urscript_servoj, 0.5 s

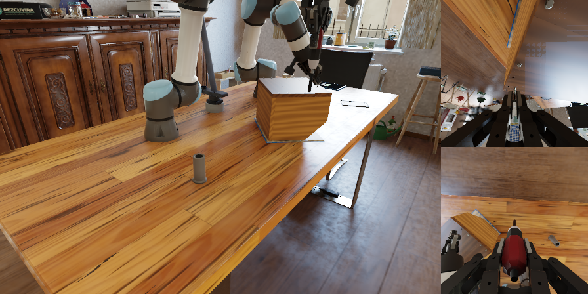R joints 1 13 64 78 90 -3, 639 -280 421, 1 0 -100, 6 -100 0, 30. L joints 43 33 64 89 123 -73, 562 -52 260, 28 47 -83, -88 48 -3, 6. Camera 989 -1130 489, -58 69 -43, 77 64 1
servoj([0.0101, 0.2309, 1.1246, 1.3589, 1.5724, -0.0460]) # right
rq_move(165) # right
servoj([0.7481, 0.5709, 1.1197, 1.5510, 2.1400, -1.2784]) # left
rq_move(237) # left

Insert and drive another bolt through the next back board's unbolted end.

servoj([0.0100, 0.2317, 1.1213, 1.3559, 1.5715, -0.0463]) # right
rq_move(195) # right
servoj([0.7510, 0.5850, 1.1276, 1.5696, 2.1426, -1.2832]) # left
rq_move(255) # left
